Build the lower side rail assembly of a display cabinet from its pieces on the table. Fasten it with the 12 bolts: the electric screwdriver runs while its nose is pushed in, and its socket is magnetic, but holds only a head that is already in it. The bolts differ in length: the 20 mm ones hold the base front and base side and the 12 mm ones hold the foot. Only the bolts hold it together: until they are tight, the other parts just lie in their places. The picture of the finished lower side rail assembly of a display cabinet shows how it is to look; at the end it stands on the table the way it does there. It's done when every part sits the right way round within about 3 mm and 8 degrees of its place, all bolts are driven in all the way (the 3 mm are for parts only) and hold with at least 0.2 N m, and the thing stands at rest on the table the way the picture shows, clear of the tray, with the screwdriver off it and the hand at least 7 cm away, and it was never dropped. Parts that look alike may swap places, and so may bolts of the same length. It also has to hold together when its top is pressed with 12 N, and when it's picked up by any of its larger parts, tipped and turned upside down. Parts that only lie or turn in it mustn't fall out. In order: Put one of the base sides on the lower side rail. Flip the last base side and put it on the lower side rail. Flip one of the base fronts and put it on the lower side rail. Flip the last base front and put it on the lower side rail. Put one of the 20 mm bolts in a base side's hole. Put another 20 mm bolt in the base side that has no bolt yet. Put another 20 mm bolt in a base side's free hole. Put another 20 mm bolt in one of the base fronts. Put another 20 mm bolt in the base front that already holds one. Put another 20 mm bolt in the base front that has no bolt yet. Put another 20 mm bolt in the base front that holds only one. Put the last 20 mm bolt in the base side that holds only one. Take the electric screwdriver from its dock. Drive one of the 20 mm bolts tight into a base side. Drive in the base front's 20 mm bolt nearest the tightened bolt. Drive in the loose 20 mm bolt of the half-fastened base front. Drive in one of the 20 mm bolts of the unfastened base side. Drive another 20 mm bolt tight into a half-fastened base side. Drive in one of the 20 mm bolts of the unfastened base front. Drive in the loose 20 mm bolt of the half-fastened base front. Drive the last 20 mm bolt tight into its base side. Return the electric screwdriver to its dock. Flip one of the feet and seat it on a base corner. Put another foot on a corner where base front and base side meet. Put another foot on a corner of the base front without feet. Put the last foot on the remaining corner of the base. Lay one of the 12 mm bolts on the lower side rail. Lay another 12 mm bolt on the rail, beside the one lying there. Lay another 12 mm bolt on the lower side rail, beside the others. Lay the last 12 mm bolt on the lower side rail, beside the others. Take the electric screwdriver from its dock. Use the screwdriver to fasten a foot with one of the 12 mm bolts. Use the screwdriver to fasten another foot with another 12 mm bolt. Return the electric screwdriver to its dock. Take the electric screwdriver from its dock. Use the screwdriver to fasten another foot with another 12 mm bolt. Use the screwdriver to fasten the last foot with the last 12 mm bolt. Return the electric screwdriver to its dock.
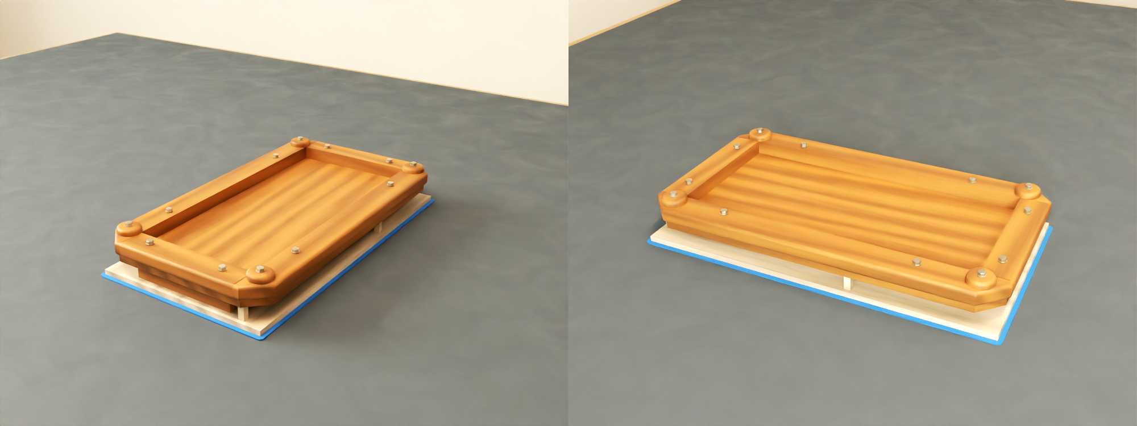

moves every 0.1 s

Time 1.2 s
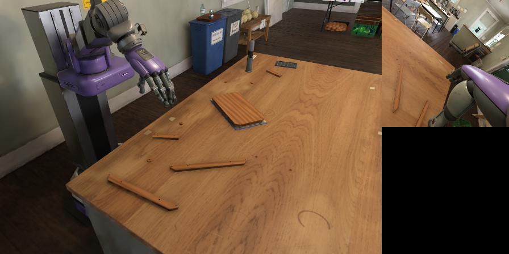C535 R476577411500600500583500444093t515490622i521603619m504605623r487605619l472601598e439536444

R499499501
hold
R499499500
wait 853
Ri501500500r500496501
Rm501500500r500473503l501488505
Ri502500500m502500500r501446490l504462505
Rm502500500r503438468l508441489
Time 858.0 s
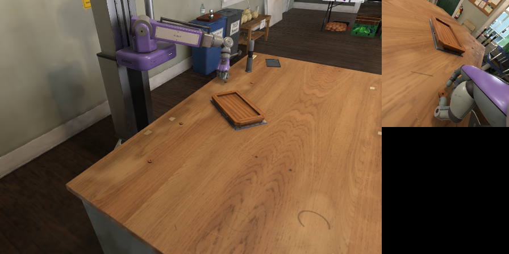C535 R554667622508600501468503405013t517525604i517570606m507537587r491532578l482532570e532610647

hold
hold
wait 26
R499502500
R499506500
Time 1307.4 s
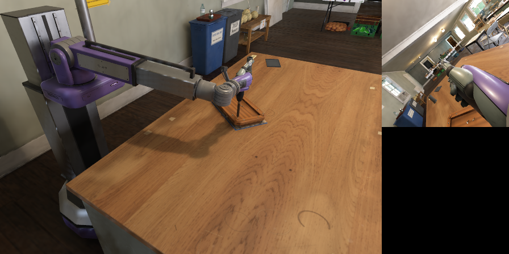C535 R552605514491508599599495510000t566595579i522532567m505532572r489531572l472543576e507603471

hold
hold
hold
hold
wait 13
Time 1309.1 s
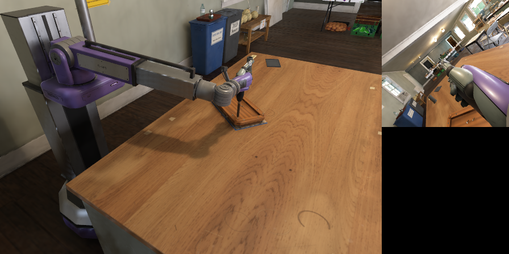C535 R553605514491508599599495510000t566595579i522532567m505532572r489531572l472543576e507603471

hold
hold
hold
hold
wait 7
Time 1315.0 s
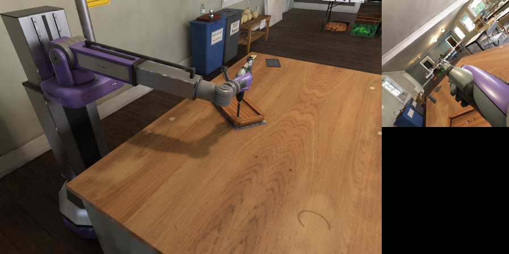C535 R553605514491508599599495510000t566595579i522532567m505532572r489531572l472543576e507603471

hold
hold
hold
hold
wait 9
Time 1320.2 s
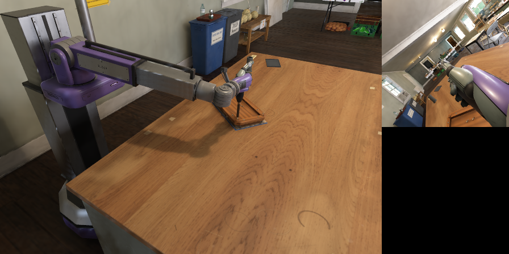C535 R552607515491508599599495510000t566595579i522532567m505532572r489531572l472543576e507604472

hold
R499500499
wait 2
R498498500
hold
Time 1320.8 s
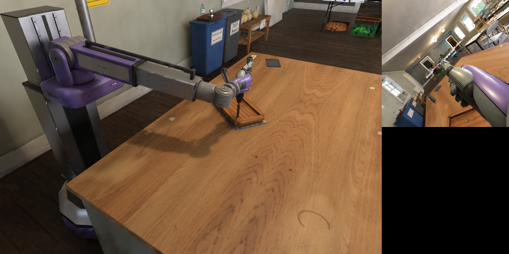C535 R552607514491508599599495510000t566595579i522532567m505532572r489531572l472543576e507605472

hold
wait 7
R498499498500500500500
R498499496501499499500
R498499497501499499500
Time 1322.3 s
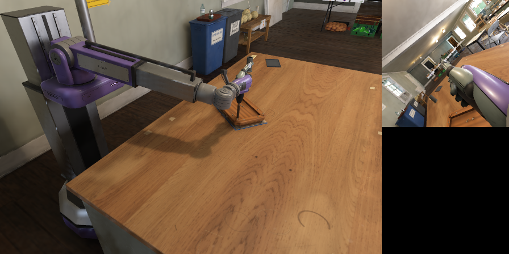C535 R552607514490506599599494510000t566595579i522532567m505532572r489531572l472543576e507606471

hold
hold
R499498499
R498498499
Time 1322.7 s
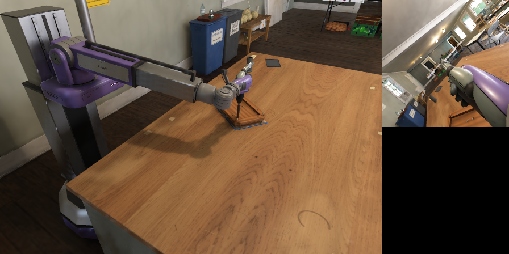C535 R552607513490506599599494510000t566595579i522532567m505532572r489531572l472543576e507606471

R498499498
R498499499
R498499500
R499499501
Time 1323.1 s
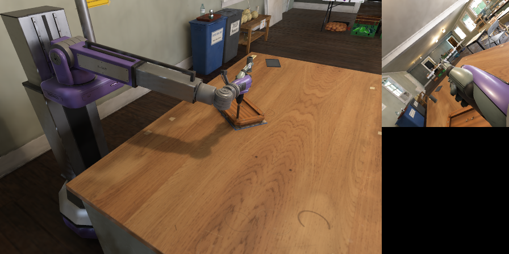C535 R552608513490506599599494510000t566595579i522532567m505532572r489531572l472542576e507606470

hold
R499499500
R498499500
R498499500
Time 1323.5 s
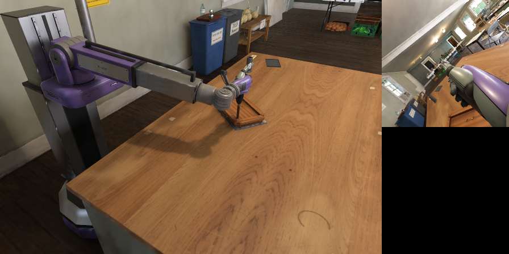C535 R552608514490506599599494510000t566595579i522532567m505532572r489531572l472542576e507607471

R498499500
R498500500
R497499499
hold
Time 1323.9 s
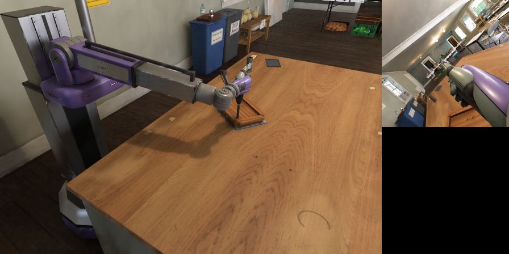C535 R552608513490507599599494510000t566595579i522532567m505532572r489531572l472543576e507607471

R499499498
hold
hold
R499498499
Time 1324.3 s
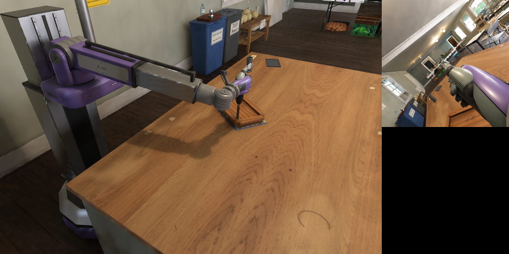C535 R552608513490506599599494510000t566595579i522532567m505532572r489531572l472543576e507607470

R500498499
R500499500
R500499501
R499498501
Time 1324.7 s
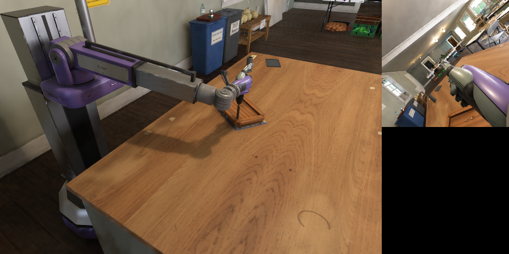C535 R552608513490506599599494510000t566595579i522532567m505532572r489531572l472542576e507607470

R499498501
R498498501
R497499501
hold
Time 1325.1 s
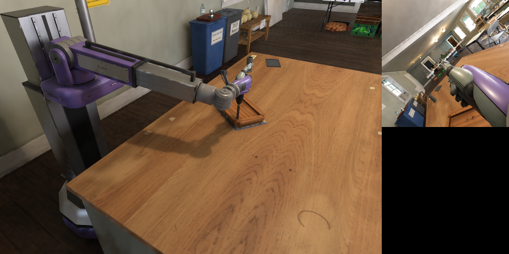C535 R552608514490507599599494510000t566595579i522532567m505532572r489530572l472542576e507607471

R497498500
R497498499
hold
R498499498
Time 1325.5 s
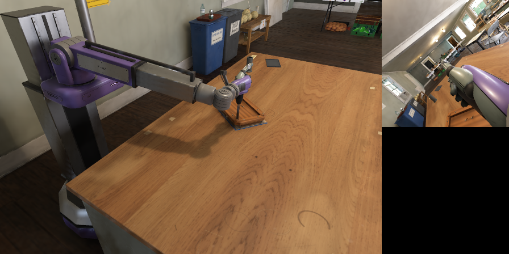C535 R552608514490506599599494510000t566595579i522532567m505532572r489530572l472542576e506607471

R498499498
R499498498
R500499498
R500499499
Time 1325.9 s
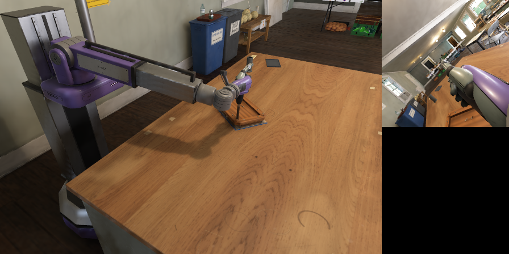C535 R552608513490506599599494511000t566595579i522532567m505532572r489530572l472543576e507607470

R500499500i500500495
hold
R500498501
R500498501
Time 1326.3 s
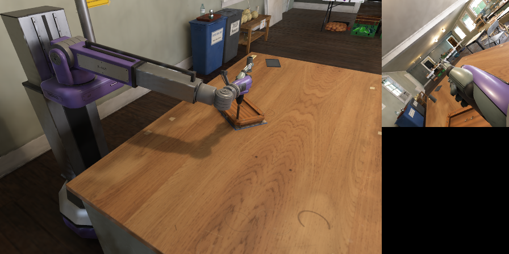C535 R552608513490506599599494510000t566595579i522532567m505532572r489530572l472543576e507607470

R499499501
R498498501
R497498502
R497499501
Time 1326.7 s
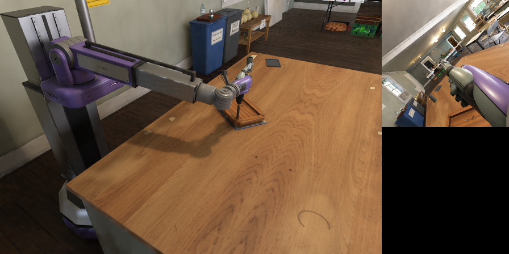C535 R552608514490507599599494510000t566595579i522532567m505532572r489530572l472542576e507607471

R496499500
R496498499
R497498498
hold
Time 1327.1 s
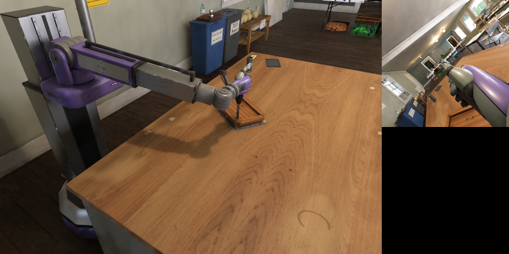C535 R552608513490507599599494510000t566595579i522532567m505532572r489530572l472542576e506607471

hold
hold
hold
hold
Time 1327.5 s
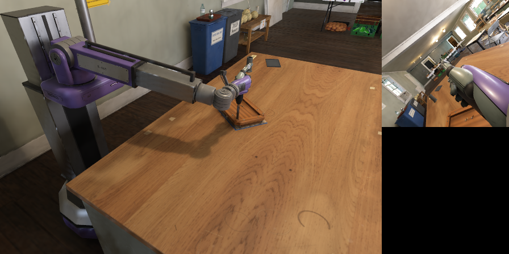C535 R552608513490506599599494511000t566595579i522532567m505532572r489530572l472542576e506607471

hold
hold
hold
R499499500
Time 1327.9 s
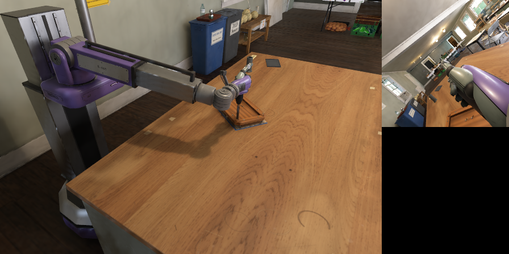C535 R552608513490506599599494511000t566595579i522532567m505532572r489530572l472542576e506607471

R500499500
R501499500
R501499499
hold
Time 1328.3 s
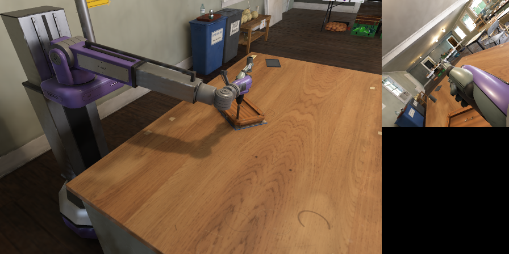C535 R552608513490507599599494510000t566595579i522532567m505532572r489530572l472542576e507607471

R500499499
hold
hold
hold
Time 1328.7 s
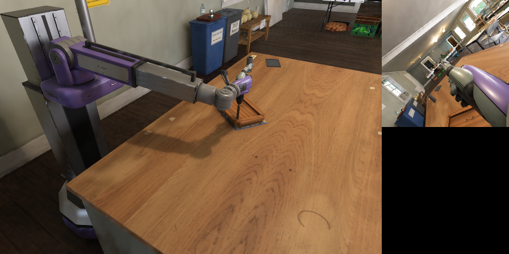C535 R553608513490507599599494510000t566595579i522532567m505532572r489530572l472542576e507607470

hold
hold
R498499500
R497499500
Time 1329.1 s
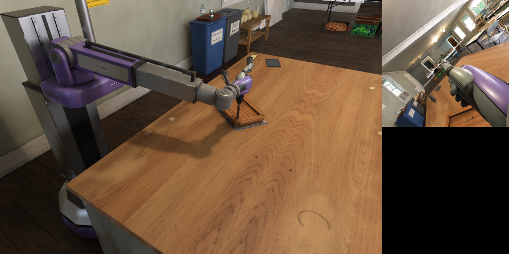C535 R552608513490507599599494510000t566595579i522532567m505532572r489530572l472542576e507607470

R496500500
R497501500
hold
R499501500
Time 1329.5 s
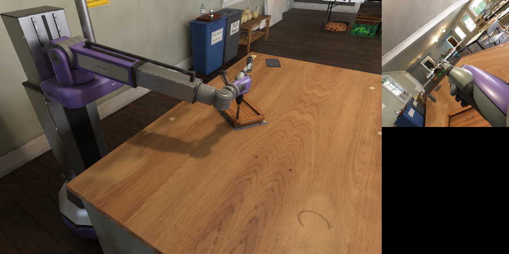C535 R552609514490507599599494510000t566595579i522532567m505532572r489530572l472542576e507607471

hold
hold
R499500500
hold
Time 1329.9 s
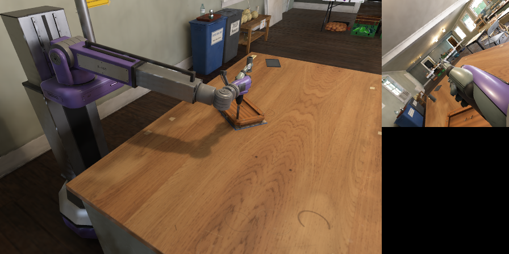C535 R552609514490507599599494511000t566595579i522532567m505532572r489530572l472542576e507607471

R499501500
hold
hold
hold
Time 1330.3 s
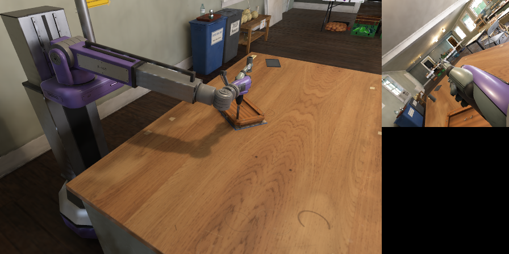C535 R552609514490507599599494511000t566595579i522532567m505532572r489530572l472542576e507607471

hold
hold
hold
hold
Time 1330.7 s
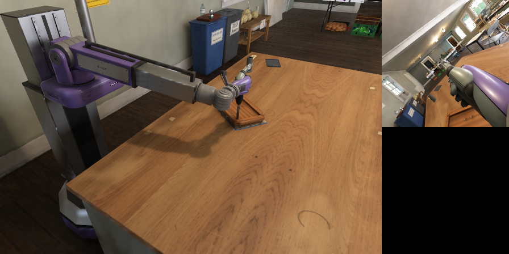C535 R552609514490507599599494511000t566595579i522532567m505532572r489530572l472542576e507607471

hold
R499501500
hold
hold
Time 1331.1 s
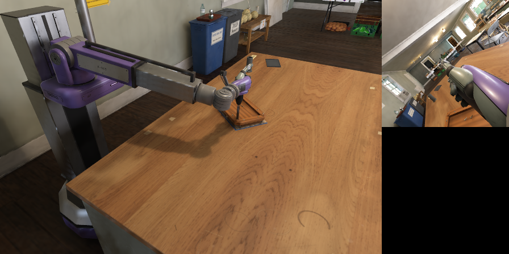C535 R552609514490507599599494511000t566595579i522532567m505532572r489530572l472542576e507607471

hold
hold
hold
hold
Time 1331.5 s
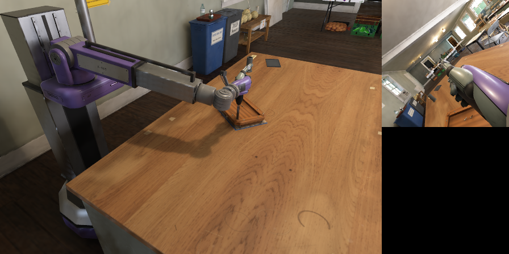C535 R552609514490507599599494511000t566595579i522532567m505532572r489530572l472542576e507607471

hold
hold
hold
hold
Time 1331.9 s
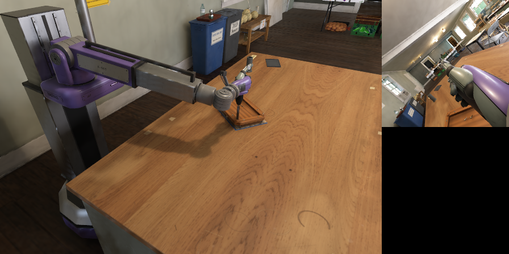C535 R552609514490507599599494511000t566595579i522532567m505532572r489530572l472542576e507607471

hold
hold
hold
R499501499
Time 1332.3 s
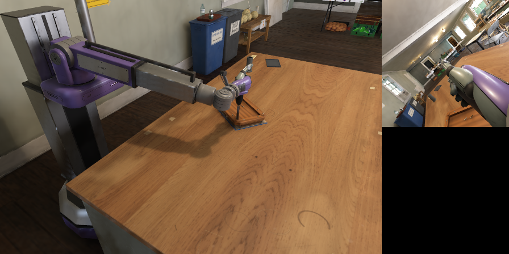C535 R552609514490507599599494511000t566595579i522532567m505532572r489530572l472542576e507607471

hold
hold
hold
R499501500
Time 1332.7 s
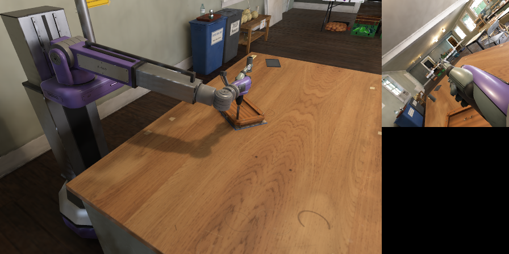C535 R552610514490507599599494511000t566595579i522532567m505532572r489530572l472542576e507608471

hold
hold
hold
R499501500
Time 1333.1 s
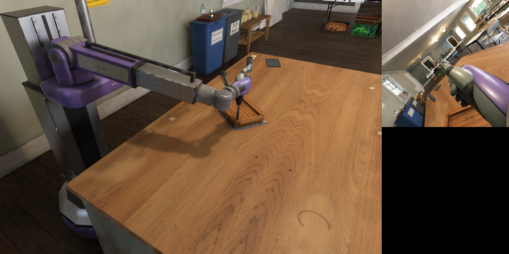C535 R552610514490507599599494511000t566595579i522532567m505532572r489530572l472542576e507608471

hold
hold
R499501499
hold
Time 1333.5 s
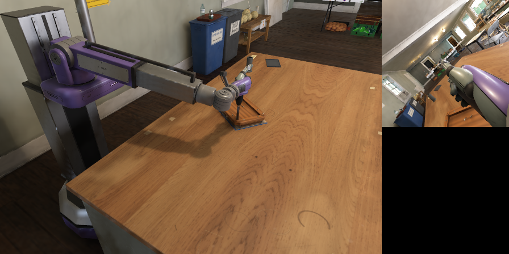C535 R552610514490507599599494511000t566595579i522532567m505532572r489530572l472542576e507608471

hold
R499501500
hold
hold
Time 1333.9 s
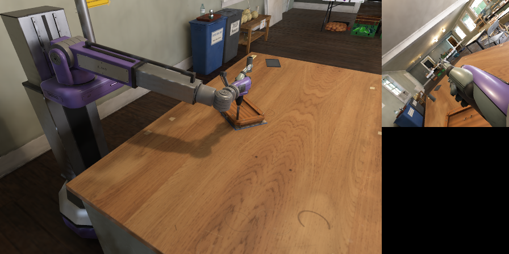C535 R552610514490507599599494511000t566595579i522532567m505532572r489530572l472542576e507608471

hold
R499501499
Ri500501495m500500494r500500495
R499501499
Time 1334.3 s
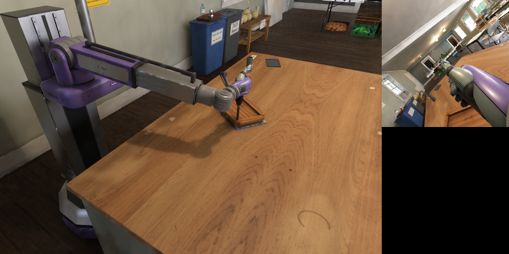C535 R552610514489508599599494511000t566595579i522532566m505532572r489530572l472542576e507608471

Rr500500494
hold
hold
hold
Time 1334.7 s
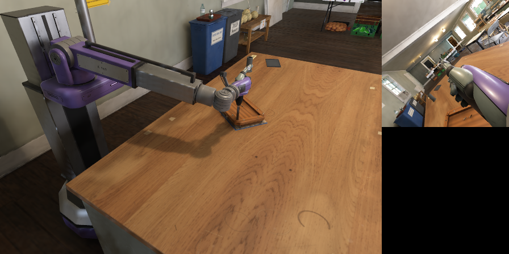C535 R552610514490508599599494511000t566595579i522532566m505532571r489530572l472542576e507608471

hold
hold
hold
hold
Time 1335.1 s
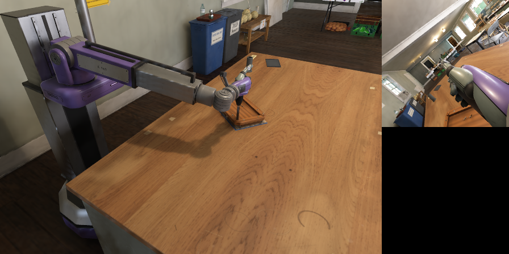C535 R552610514490508599599494511000t566595579i522532566m505532571r489530572l472542576e507608471

hold
hold
hold
hold
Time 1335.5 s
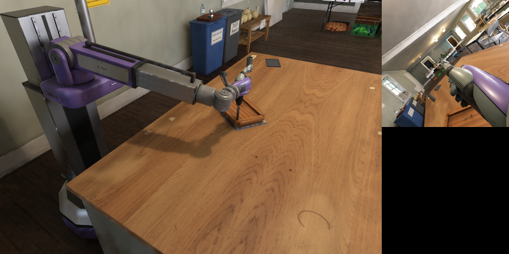C535 R552610514490508599599494511000t566595579i522532566m505532571r489530572l472542576e507608471

hold
hold
hold
hold
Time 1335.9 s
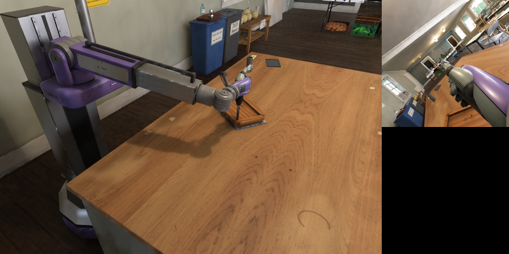C535 R552610514490508599599494511000t566595579i522532566m505532571r489530572l472542576e507608471

hold
hold
hold
hold
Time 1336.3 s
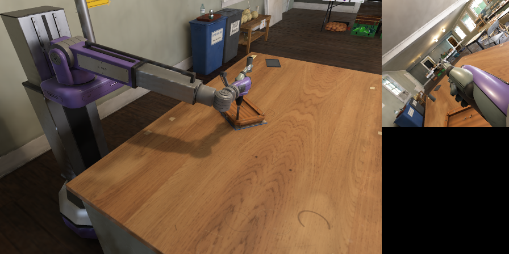C535 R552610514490508599599494511000t566595579i522532566m505532571r489530572l472542576e507608471

hold
hold
hold
hold
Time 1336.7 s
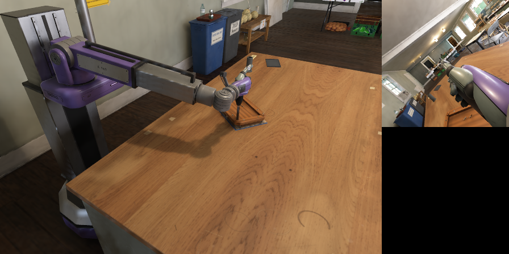C535 R552610514490508599599494511000t566595579i522532566m505532571r489530572l472542576e507608471

hold
hold
hold
hold
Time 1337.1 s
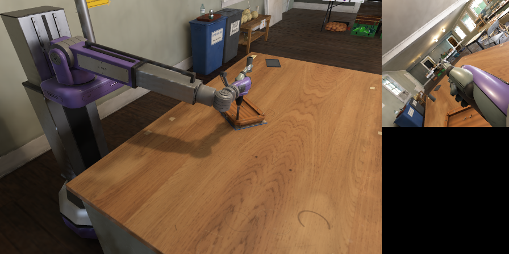C535 R552610514490508599599494511000t566595579i522532566m505532571r489530572l472542576e507608471

hold
hold
hold
hold
